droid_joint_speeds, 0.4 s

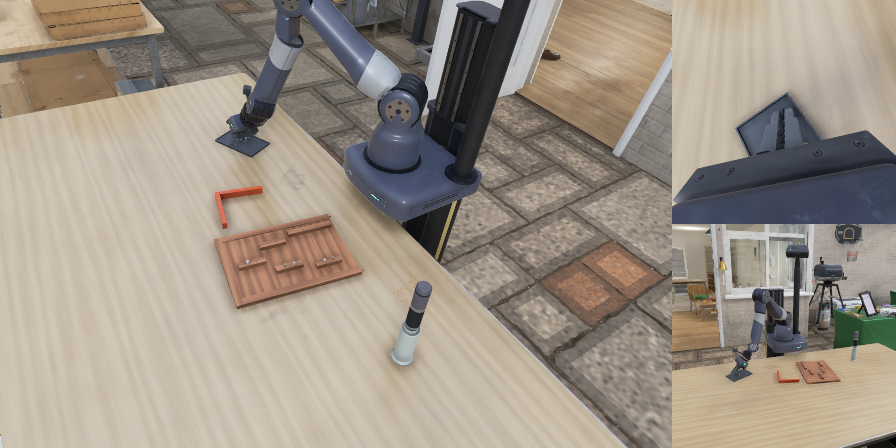R joints 50 59 99 -122 26 151, 330 -453 779, 7 -66 -74, -99 -11 0, 6. Torso joints 500. Base. Camera 844 817 1641, -44 -59 -68, -84 54 8

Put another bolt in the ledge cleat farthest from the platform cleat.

[0.00, -0.04, 0.02, 0.03, -0.01, -0.05, 1.00, 0.000, 0.000, 0.000, 0.000]
